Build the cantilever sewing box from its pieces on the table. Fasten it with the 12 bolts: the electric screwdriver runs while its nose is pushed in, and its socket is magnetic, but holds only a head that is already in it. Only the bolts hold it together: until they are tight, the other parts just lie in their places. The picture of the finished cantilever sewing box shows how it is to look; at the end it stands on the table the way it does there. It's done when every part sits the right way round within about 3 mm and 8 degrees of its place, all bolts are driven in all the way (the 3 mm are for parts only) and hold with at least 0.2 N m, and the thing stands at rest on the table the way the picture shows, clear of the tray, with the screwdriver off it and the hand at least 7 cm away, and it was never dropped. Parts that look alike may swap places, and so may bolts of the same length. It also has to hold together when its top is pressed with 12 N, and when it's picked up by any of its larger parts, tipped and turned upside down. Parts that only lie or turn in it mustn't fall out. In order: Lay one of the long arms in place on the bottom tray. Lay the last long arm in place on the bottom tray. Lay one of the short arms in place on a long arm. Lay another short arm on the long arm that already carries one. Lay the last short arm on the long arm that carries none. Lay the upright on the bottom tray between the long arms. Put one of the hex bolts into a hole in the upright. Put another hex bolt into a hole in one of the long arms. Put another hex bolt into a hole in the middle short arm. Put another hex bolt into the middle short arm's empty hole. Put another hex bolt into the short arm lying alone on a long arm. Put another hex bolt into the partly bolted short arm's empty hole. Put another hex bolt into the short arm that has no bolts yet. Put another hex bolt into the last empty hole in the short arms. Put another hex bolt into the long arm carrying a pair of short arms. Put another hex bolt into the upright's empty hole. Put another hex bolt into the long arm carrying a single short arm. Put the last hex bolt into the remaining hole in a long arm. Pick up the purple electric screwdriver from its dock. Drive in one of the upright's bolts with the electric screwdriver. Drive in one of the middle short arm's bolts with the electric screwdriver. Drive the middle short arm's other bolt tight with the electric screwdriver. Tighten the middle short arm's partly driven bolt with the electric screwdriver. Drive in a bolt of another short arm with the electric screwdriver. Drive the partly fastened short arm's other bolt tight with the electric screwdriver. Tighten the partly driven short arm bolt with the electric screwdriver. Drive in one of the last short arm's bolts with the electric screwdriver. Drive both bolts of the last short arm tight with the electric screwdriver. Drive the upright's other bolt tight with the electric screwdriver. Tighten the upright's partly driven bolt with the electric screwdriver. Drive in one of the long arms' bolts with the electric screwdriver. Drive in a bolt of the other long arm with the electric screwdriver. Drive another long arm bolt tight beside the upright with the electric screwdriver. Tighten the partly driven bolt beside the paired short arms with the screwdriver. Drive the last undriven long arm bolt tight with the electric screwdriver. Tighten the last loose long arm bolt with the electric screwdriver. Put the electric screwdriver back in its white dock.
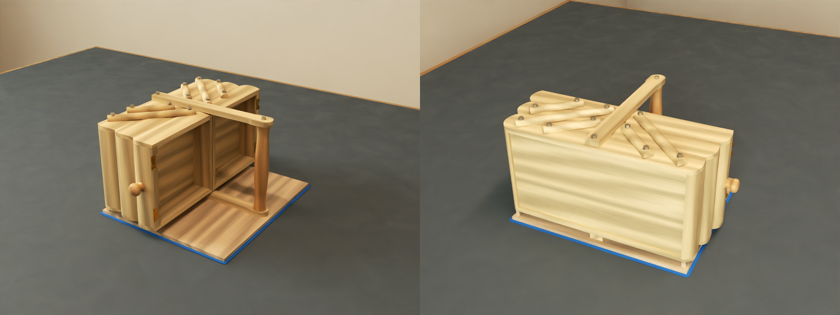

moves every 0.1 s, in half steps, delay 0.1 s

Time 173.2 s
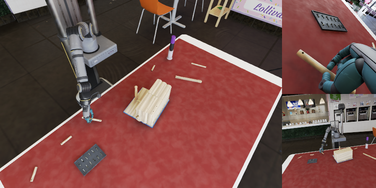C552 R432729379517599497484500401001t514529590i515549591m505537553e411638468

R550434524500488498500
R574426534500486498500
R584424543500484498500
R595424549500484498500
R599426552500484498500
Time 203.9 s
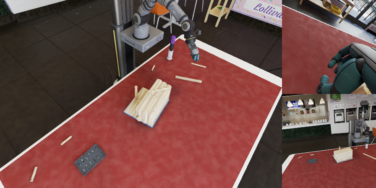C552 R596678465517598503520500402010t515523591i515555591m505537562e532611547

R544542611500532500500
R542550609500532500500
R543556605500530500500
R542558600502530500500
R542564600502530500500
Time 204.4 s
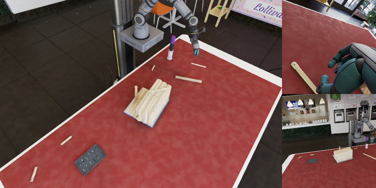C552 R605687489518598498496499400010t515523591i515555591m505537562e539609560

R539568598502530500500
R537574595500528500500
R535578588500528500500
R530578575500526500500
R524572557500522500500
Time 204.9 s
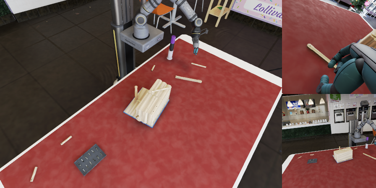C552 R614703511517598495474499404010t515523591i515555591m505537562e551616569

R514560536502516500500
R508546520
R504528509
R501514504500500500500
hold
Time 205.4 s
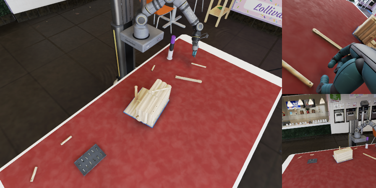C552 R618716520516598493463500407010t515523591i515555591m505537562e559624572

hold
hold
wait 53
R503502497
R512514491
R525530483500502500500
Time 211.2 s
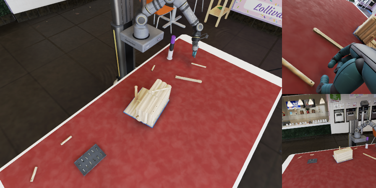C552 R618716520516598493463499407010t515523591i515555591m505537562e559624572

R537546476
R543556473
R546560472
R541560475500500498500
R527556482
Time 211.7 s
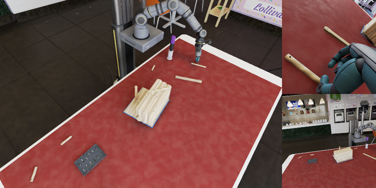C552 R627728515515599493462499408010t515523591i515555591m505537562e567636568

R513544489
R503526495
hold
hold
hold
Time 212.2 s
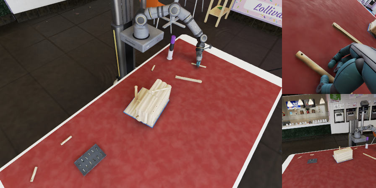C552 R630735513516598493462500408010t515523591i515555591m505537562e570645566

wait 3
R500500500
R500502500
R498504500
R499506498
R499506498
hold
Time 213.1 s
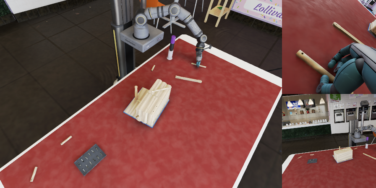C552 R630736513516598493462500407010t515523591i515555591m505537562e570646566

R498504500
R498504500t500503500i500497500
Rt500502499i500498499m500500499
R499504498t500504499i500497499m500500497
Ri500498499
R499504498m500500497
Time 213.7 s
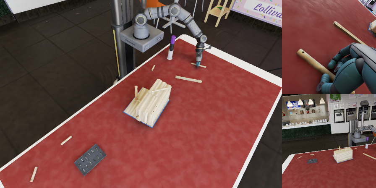C552 R630737513516598493462500407006t515526589i515553591m505537561e570646566

Rm500500497
Ri500499500
R499506498t500501500m500500497
Ri500499500
Rt500502500i500499500
Ri500499500m500501499
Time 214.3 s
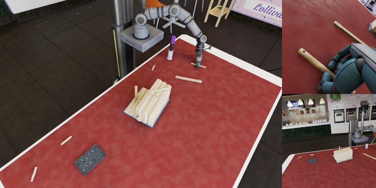C552 R630737513516598493462500407003t515528589i515551590m506537556e570646566

R500504500
Ri500499500
hold
Rt500501501
Ri500499501
hold
R499504498i500498500
Rt500502500
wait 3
Re508512529
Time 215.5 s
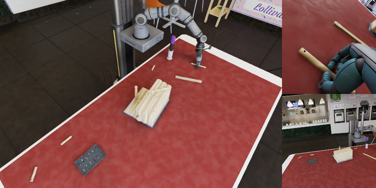C552 R630737513516598493462500407002t515529589i515550590m506538555e570646566

R499502498t500503499i500497499
R499488498t500504499m500500499
R499472498m500500498
R499462498i501496499
R498462500
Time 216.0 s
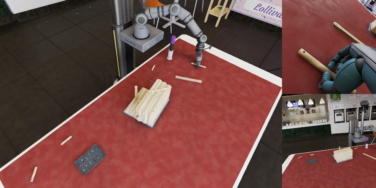C552 R630735513516598493462500407001t515530589i515550591m506538554e571646570

R498476500t501504498i501495498
Rt501505498
hold
hold
hold
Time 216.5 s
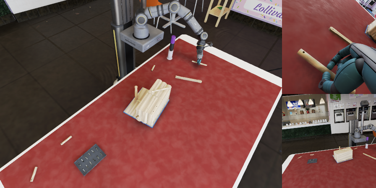C552 R630730513516598493462500408001t515530590i515550591m506538553e570643570

hold
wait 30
R499494498500502500500
R497480497500504500500
R491460494500510500500
R482440490500518498500
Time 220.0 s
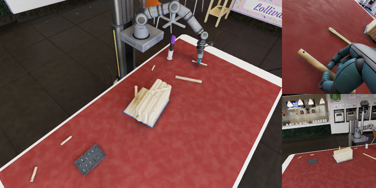C552 R630728512516598493461499408001t515530590i515550591m506538553e570642570

R471426483500528498500
R458414476500538500500
R449406472500544500500
R442402466500548500500
R437404462498550500500
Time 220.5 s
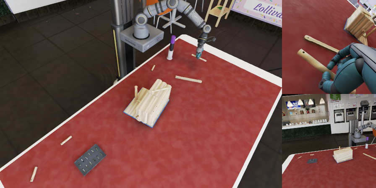C552 R622710508515598488439500421001t515530590i515550591m506538553e566634569

R434410460498552500500
R431416461498554500500
R434426460500554500500
R435438462500552500500
R440456465500550502500
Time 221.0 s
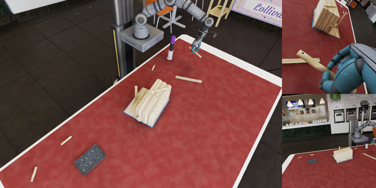C552 R607691499510598482412500452001t515530590i515549591m506538553e561627565

R448476469498546501500
R464500479500534502500
R477514486500522500500
R489514493
hold
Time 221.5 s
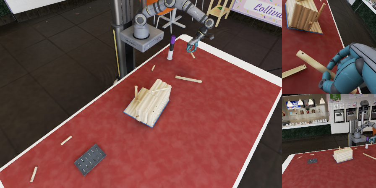C552 R598689494504598479402500479001t515530590i515549591m506538553e561628560

hold
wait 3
B500498500
B500490500
Rt501505498 B500477500
B500463500
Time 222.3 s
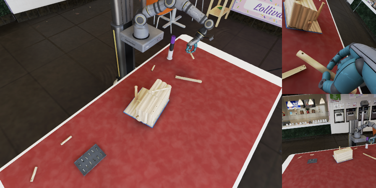C552 R597689493504598479402499479001t515530590i515549591m506538553e560629559

B500451500
B500442501
B501438501
B501437500
B500441500
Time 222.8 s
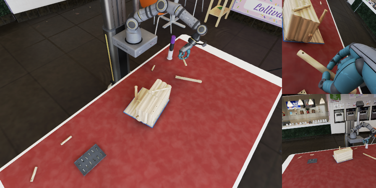C552 R579689474504598479402500479001t515530590i515549591m506538553e543629540

B500448500
B500459500
B500472500
B500487501
B501492500
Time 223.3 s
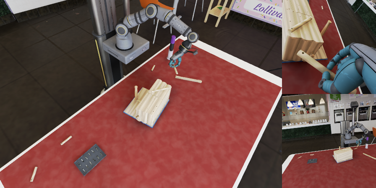C552 R563689455504598480402500479001t515530590i515549591m506538553e527629522

B503486500
B506474500
R496500493500500500500 B508462500
R497500495 B510452500
B511444500
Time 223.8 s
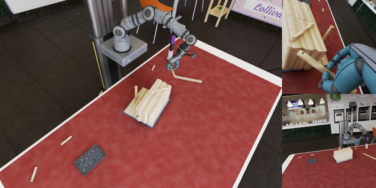C552 R558689447504598479402500479001t515530590i515549591m506538553e521629512

B512438500
B513434500
B513433500
B513434499
B512437499
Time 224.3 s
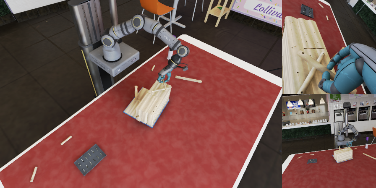C552 R541689418504598479402499479001t515530590i515549591m506538553e504629485

B511443500
B510451500
B508460500
B506471500
B503483500
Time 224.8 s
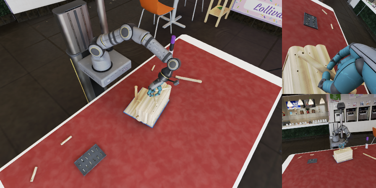C552 R526689394504598479402500479001t515530590i515549591m506538553e490629460

hold
hold
hold
hold
hold
